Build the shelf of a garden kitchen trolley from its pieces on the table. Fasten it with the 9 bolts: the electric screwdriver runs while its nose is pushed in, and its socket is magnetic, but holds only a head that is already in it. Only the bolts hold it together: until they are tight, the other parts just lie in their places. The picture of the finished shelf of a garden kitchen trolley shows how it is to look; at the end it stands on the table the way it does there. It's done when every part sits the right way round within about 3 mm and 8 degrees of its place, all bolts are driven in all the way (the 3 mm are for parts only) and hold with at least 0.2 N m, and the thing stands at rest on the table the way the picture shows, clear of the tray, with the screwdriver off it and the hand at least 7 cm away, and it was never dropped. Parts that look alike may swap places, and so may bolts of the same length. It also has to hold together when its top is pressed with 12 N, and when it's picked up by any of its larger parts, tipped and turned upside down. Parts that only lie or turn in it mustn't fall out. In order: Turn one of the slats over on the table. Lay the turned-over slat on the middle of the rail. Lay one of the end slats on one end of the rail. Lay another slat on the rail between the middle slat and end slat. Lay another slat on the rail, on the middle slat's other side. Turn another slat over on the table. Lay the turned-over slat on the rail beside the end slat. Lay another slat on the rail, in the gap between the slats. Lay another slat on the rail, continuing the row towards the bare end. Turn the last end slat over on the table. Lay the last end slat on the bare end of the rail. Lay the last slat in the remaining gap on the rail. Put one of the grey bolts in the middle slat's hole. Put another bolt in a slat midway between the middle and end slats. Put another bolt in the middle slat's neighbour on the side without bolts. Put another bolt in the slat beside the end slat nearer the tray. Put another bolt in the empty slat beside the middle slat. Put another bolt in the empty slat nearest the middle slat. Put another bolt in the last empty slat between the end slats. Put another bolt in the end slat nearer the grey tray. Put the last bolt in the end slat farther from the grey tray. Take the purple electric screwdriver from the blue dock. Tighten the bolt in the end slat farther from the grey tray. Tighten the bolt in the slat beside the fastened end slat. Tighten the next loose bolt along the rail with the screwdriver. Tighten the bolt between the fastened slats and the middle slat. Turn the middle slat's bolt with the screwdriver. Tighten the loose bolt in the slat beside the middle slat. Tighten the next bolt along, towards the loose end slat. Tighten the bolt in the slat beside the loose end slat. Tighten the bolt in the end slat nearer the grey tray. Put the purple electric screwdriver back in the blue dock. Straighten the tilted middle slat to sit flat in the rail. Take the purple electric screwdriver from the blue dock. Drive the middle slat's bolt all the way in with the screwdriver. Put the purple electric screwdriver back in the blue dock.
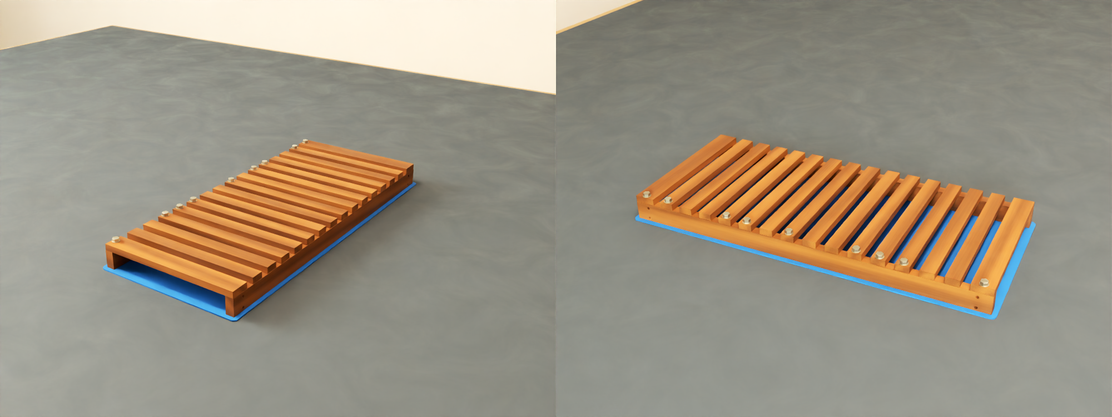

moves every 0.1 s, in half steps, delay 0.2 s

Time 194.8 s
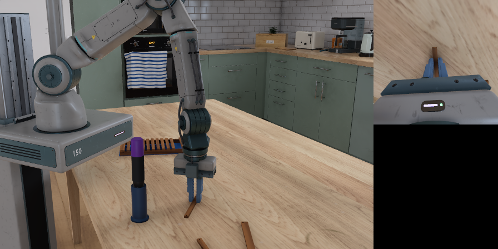C515 R507627508501600499596499474011e485487535

R500498500500500500506
hold
hold
hold
